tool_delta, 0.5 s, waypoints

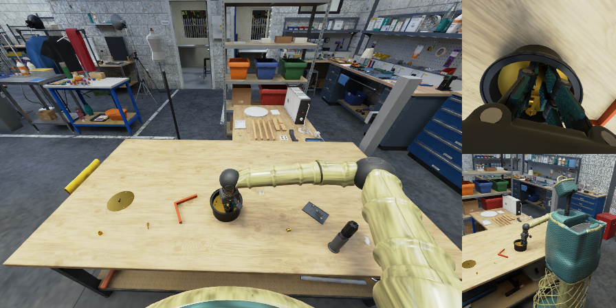R -13 712 485, -4 99 13, -95 0 -31, 14. Base. Camera 794, 0 61 79, 100 0 0

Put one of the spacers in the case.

R500500500500500501515
